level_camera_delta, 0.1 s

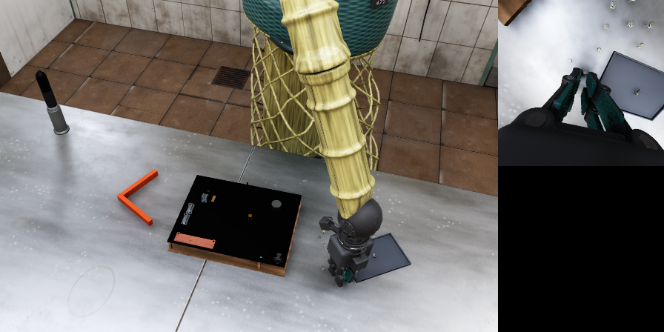R 213 980 583, -1 100 5, 92 -1 40, 13. Base. Camera 1762, 0 73 69, 100 0 0

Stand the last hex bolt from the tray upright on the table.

R501496500 B500500500
